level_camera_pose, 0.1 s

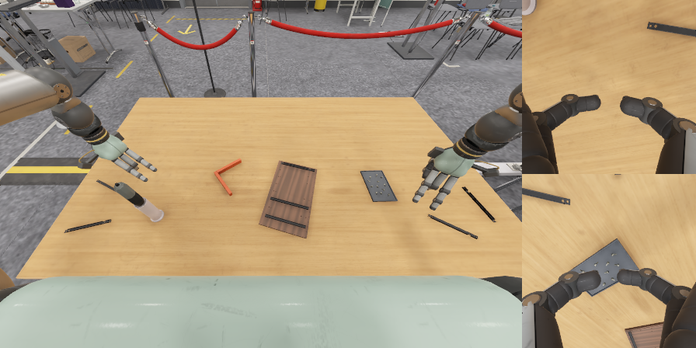R 548 500 320, 0 100 0, -50 0 -86, 16, tips 0 -18 129, 23 103 129, 0 16 131, -23 101 131. L -487 523 391, 3 100 -2, -93 4 37, 19, tips 0 21 129, 23 -100 132, 0 -16 131, -23 -101 130. Base. Head 0 55. Camera 631, 0 82 57, 100 0 0
R637625330500600500450500414016t500500500i500500500m500500500r500500500 L378631348503600498407504537019t500500500i500500500m500500500r500500500 B500500500 E500500

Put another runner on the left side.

Rt500500501r500503497 L372633347503600499400503508014t500498498i500499498m500505498
